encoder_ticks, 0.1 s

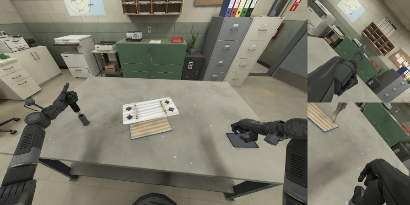R joints 20 32 19 112 52 -101 -23, 436 -370 904, 1 0 -100, 89 46 1, 3, tips 18 34 106, 18 60 108, 7 44 74, -10 40 66, -21 39 60. L joints 14 45 22 75 116 -40 11, 550 523 1011, 64 -76 0, -76 -64 -11, 0, tips 65 -95 80, 22 -33 64, 5 -35 72, -11 -32 71, -28 -43 76. Torso joints 275. Base. Head 7 38. Camera 105 13 1374, 75 10 -65, 13 -99 -1
2276,2412,2262,3317,2644,896,1785,3,18,34,106,18,60,108,7,44,74,-10,40,66,-21,39,60,2203,2560,2295,2896,3373,1587,2172,0,65,-95,80,22,-33,64,5,-35,72,-11,-32,71,-28,-43,76,275,0,0,2048,2132,2477

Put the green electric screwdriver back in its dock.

2275,2412,2263,3317,2644,896,1784,3,18,34,106,18,59,108,7,44,74,-10,40,66,-21,39,60,2203,2549,2297,2886,3372,1580,2153,1,64,-96,80,22,-34,62,5,-37,66,-12,-34,66,-29,-42,74,275,0,0,2048,2132,2477
